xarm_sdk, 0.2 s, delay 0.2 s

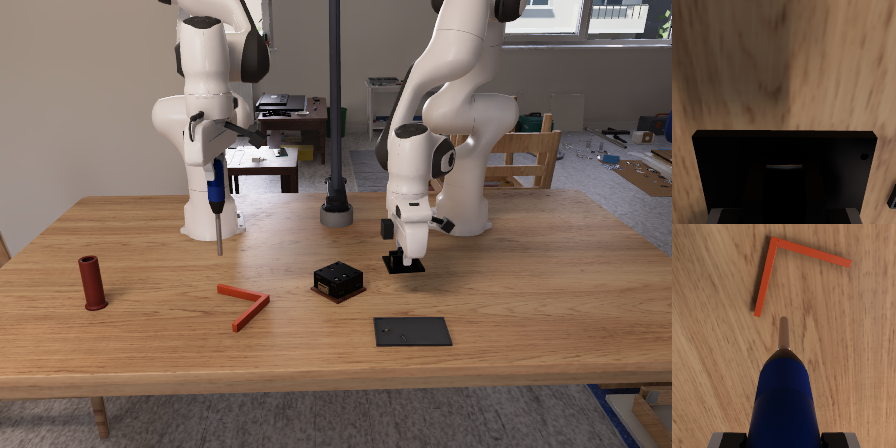R 471 -259 309, 0 -1 -100, 98 -17 0, 34. L 436 136 97, 0 -1 -100, 100 10 0, 36. Camera 1541 -49 631, -92 3 -38, 3 100 0
right.set_servo_cartesian([470.7, -259.0, 308.8, 179.9, 0.4, 80.0])
right.set_gripper_position(366)
left.set_servo_cartesian([435.9, 136.3, 97.2, 179.8, 0.4, 95.5])
left.set_gripper_position(380)

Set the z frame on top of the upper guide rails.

right.set_servo_cartesian([470.7, -259.1, 309.8, 179.9, 0.3, 80.0])
right.set_gripper_position(0)
left.set_servo_cartesian([426.0, 46.4, 106.1, 179.8, 0.6, 63.4])
left.set_gripper_position(279)
